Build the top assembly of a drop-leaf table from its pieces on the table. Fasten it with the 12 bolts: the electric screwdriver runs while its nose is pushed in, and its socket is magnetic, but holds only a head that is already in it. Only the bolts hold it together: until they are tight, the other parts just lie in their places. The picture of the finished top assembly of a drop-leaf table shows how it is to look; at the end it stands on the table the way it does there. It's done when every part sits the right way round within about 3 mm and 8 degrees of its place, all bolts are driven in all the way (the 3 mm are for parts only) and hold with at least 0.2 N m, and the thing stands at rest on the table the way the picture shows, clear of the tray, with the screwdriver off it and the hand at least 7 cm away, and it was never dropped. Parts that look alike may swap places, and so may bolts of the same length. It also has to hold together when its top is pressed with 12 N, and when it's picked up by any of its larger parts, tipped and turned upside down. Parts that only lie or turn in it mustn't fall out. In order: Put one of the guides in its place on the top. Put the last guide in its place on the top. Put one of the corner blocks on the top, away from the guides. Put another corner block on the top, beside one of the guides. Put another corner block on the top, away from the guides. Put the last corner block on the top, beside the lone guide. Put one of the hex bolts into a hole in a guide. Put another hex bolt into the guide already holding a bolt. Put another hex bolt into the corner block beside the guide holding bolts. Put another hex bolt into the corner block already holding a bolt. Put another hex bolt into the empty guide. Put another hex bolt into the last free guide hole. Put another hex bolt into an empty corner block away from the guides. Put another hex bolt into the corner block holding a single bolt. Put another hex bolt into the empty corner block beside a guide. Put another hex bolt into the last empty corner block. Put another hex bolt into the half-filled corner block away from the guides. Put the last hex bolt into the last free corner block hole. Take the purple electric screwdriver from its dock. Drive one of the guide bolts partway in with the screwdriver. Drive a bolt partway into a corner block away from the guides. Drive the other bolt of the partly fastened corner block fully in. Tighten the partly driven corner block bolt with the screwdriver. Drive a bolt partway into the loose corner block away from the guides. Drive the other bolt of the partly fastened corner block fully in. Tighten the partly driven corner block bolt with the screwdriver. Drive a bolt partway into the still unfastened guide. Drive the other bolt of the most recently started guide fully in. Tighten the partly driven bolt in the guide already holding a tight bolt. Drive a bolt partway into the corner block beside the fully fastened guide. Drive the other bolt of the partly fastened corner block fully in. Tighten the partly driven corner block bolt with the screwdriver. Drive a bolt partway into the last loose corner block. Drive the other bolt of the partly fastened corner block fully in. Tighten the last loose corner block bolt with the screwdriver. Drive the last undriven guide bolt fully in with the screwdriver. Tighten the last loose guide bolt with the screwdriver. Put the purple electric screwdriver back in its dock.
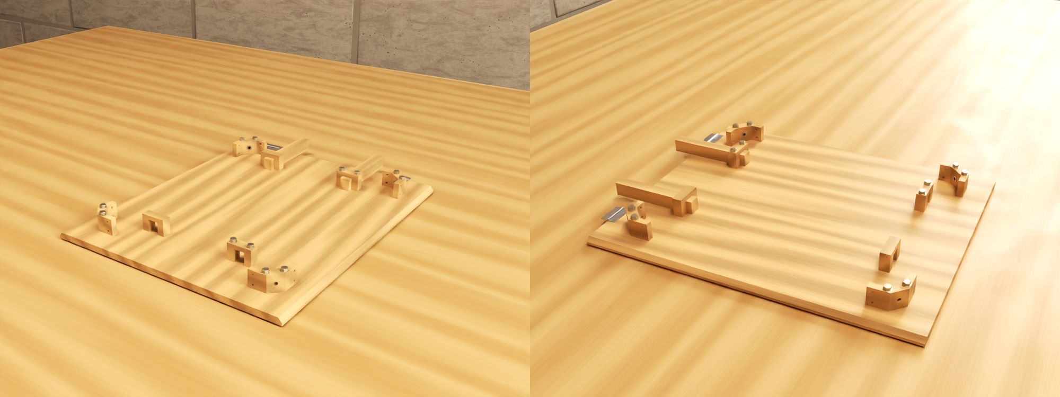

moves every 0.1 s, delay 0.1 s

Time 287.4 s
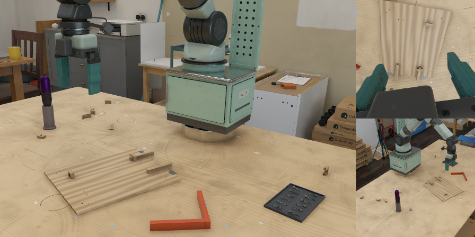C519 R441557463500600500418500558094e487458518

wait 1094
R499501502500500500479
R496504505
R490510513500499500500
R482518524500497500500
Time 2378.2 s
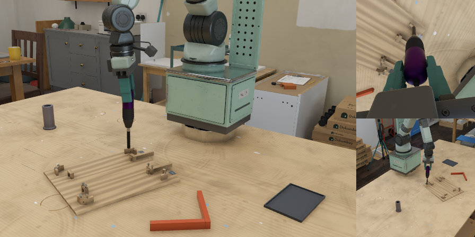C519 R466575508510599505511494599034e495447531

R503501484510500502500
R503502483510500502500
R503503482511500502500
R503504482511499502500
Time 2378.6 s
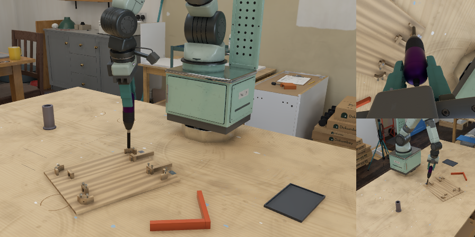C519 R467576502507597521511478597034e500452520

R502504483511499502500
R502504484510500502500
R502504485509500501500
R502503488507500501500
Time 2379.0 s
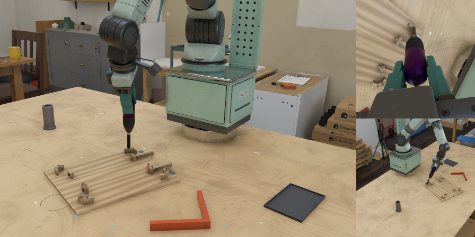C519 R468578495505593538512462592034e503459508

R501502491505500502500
R500499495503500501500
R500496498
R499490504497500499500
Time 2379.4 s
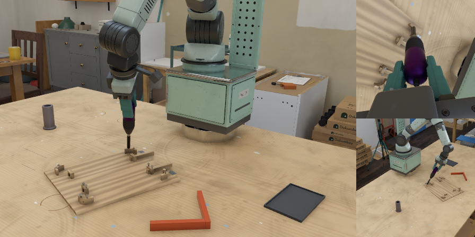C519 R468579492504590543512457589034e504464503

R499484512492500499500
R500479511489500499500
R503477503491500499500
R510479491490501498500
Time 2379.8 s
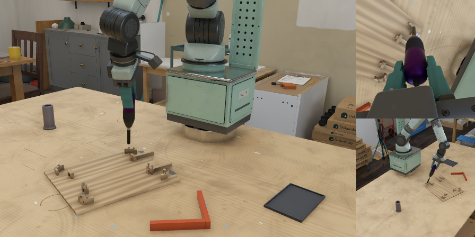C519 R469572495505594533512467594034e504456511

R517483481488501498500
R521488474485501498500
R523492471484500497500
R520497475486500497500
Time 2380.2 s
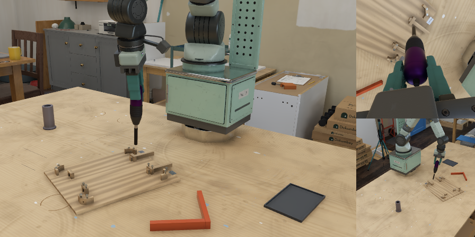C519 R475566487508599515512484598034e507450520

R517501479489501498500
R511504487492501499500
R505505493
R502504498498500500500
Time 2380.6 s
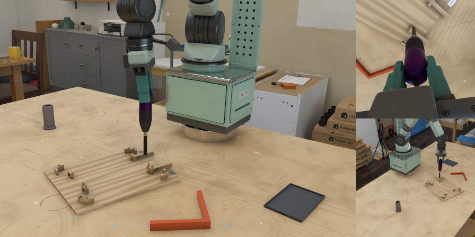C519 R481567479510599500512499599034e507448523

hold
hold
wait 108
R501499500
R503500500
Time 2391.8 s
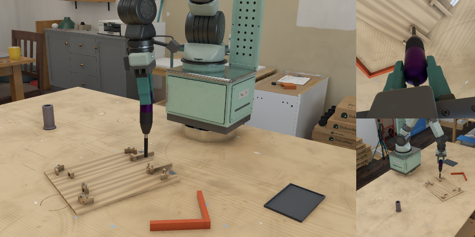C519 R482568479510599499512500599034e507448523

R505503499
R504507499
R502508500
R500506500
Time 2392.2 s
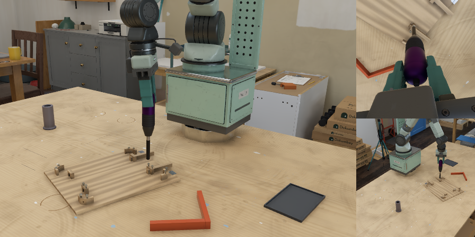C519 R483570479510599499512500599034e507448522

R500504500
R500502500
R500501501
hold
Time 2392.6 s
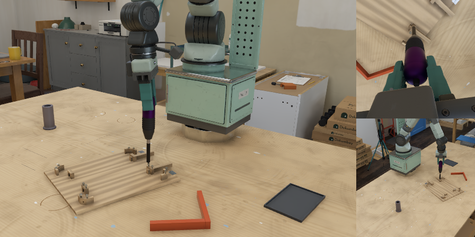C519 R483572479510599499512500599034e506449520

R500499500
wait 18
R501499500
hold
R501499500
hold
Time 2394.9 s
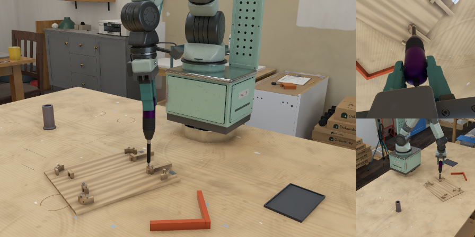C519 R484572479510599499512500599034e506449520

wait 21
R500500500
R500502500
R500503500
R500503500
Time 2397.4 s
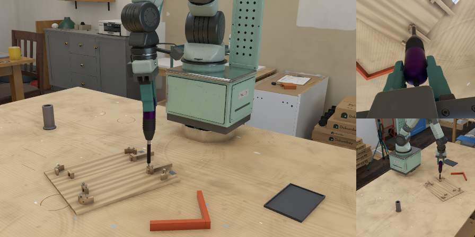C519 R484573479510599499512500599034e506450520

R500504500
hold
hold
hold
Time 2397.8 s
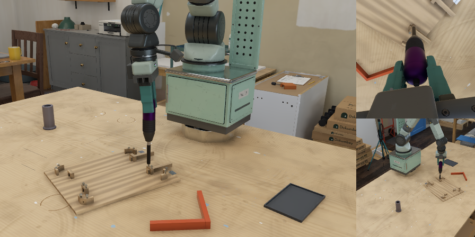C519 R484574479510599499512500599034e506450520

R500503500
hold
hold
hold
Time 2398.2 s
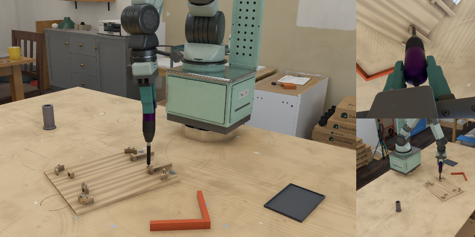C519 R484574479510599499512500599034e506450519

R500503501
hold
hold
R500503500500500500500
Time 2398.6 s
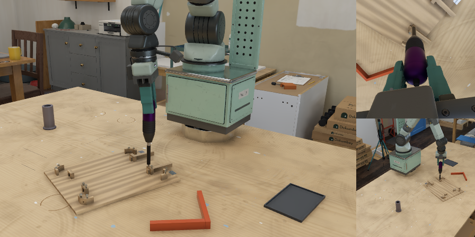C519 R483574479510599499512500599034e505450519

hold
hold
R501503500
hold
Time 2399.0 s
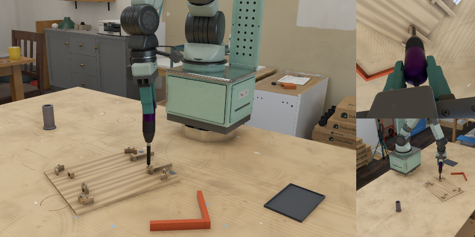C519 R483574479510599499512500599034e505450519

hold
R500503501
hold
hold
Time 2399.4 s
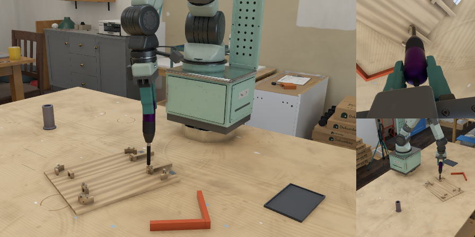C519 R483575479510599499512500599034e505450519

hold
hold
hold
hold
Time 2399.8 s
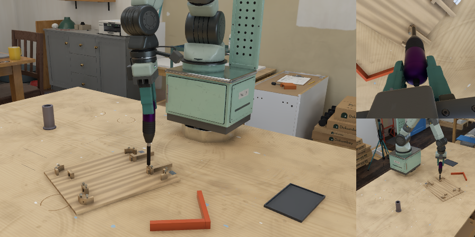C519 R483575479510599499512500599034e505450519

hold
hold
hold
hold
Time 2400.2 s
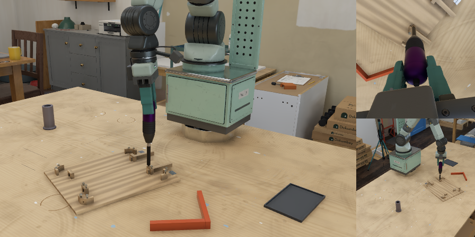C519 R483575479510599499512500599034e505450519

hold
hold
hold
hold
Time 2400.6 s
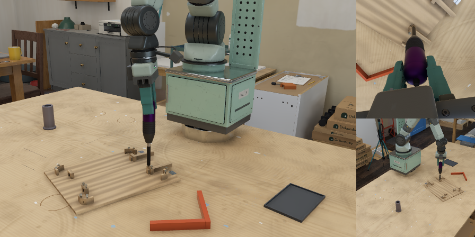C519 R483575479510599499512500599034e505451519

hold
hold
hold
hold
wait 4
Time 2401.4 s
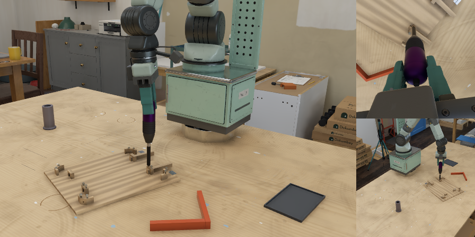C519 R483575479510599499512500599034e505451519

hold
hold
hold
hold
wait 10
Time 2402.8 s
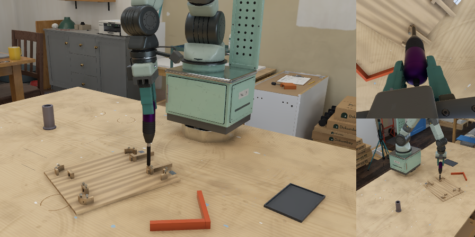C519 R483575479510599499512500599034e505451519

hold
hold
hold
hold
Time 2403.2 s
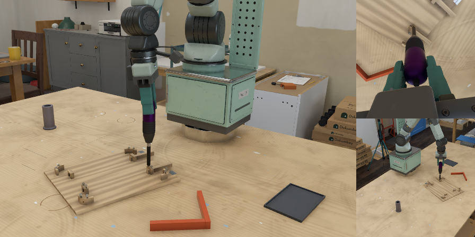C519 R483575479510599499512500599034e505451519

hold
hold
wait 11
R501501498501500500500
R501500495503500500500
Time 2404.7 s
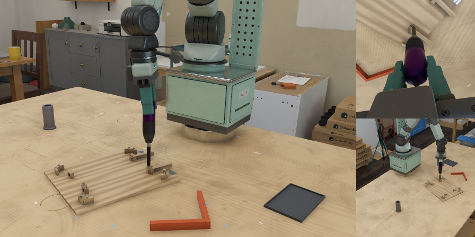C519 R483575479510599499512500599034e505451519

R502500492506500501500
R502501489508500501500
R503502486510500501500
R502502484511500501500
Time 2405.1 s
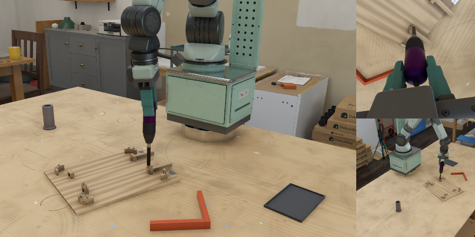C519 R484575475509599508512491599034e508453515

R503503483512500502500
R503504483512500502500
R503504483511500502500
R502505484511500501500
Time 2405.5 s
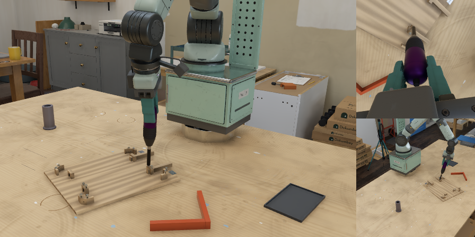C519 R485576469506597525513474596034e511460504

R502505484511500501500
R502505486510500502500
R502504488508500502500
R501502491506500501500
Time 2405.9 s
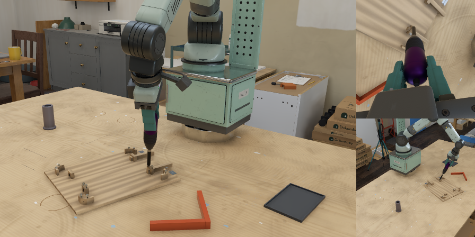C519 R486578462505591540513460590034e513470495

R500499495
R500495498
R499489505496500500500
R498483512491500499500
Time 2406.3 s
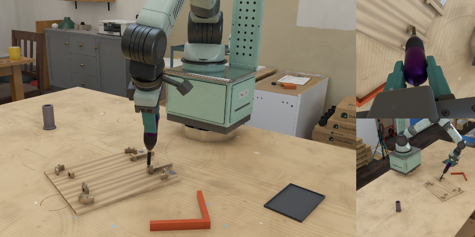C519 R486577461504590543514457589034e513474492

R497482515489500498500
R498486514490500498500
R498488515489501498500
R498487516486501498500
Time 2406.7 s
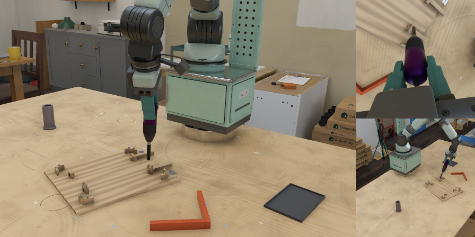C519 R485572466506596529513471595034e513463501

R498488517484501498500
R499492516484501498500
R499497514487501497500
R498499511490500498500
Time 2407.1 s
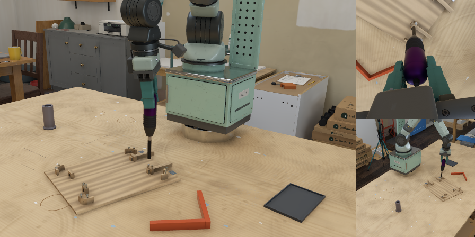C519 R484568473509599506514493599034e511452515

R499500507494500499500
hold
hold
hold
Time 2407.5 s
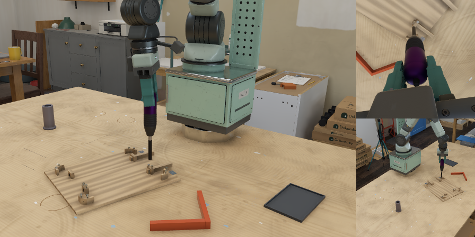C519 R484568476511599499514500599034e508449521

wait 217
R502500500
R505502500
R505506500
R503509500
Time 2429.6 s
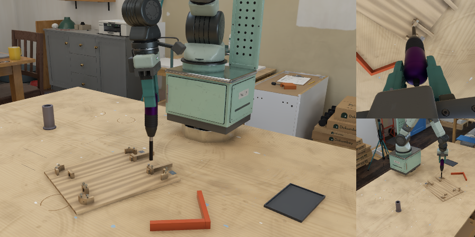C519 R485569475511599499514500599034e509449521

R501507500
R501504500
hold
R500501500
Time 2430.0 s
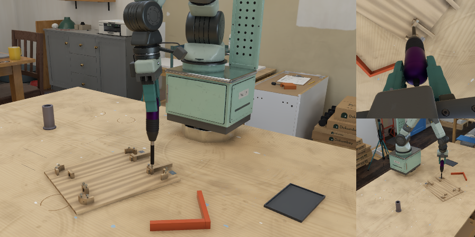C519 R486572475511599499514500599034e508450519

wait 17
R499499500
hold
hold
hold
hold
hold
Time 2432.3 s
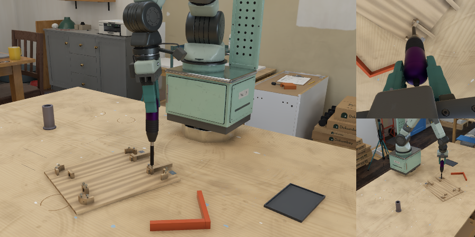C519 R486572475511599499514500599034e508450518

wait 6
R500500500
R500502500
R500503500
R500504500
R500504500
R500503500
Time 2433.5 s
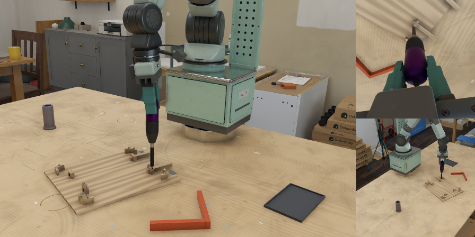C519 R486574475511599499514500599034e507451518

R500503500
R500503500
hold
hold
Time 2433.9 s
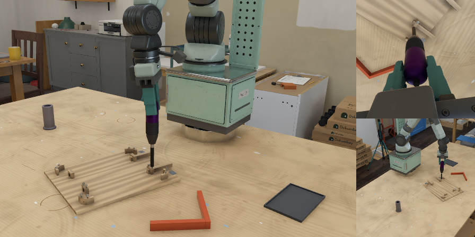C519 R486574475511599499514499599034e507451517

R500503500
hold
hold
hold
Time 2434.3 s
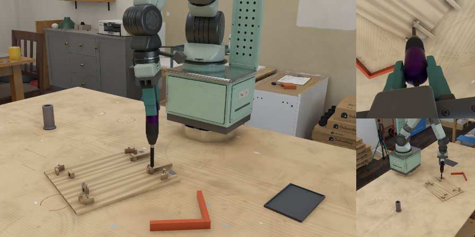C519 R486574475511599499514499599034e507451517

R500503501
hold
hold
R500503500
